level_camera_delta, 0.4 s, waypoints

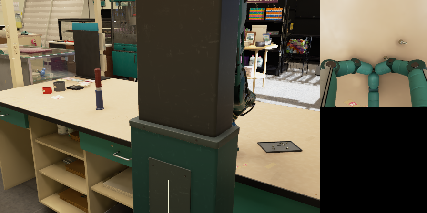R 247 546 1161, 0 100 0, 99 0 14, 6, tips 0 -11 135, 10 6 135, -10 6 135. Base. Camera 543, 0 28 96, 100 1 0

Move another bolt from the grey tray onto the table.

R500498500500500500508t500496501i502501500m496503500 B500500500
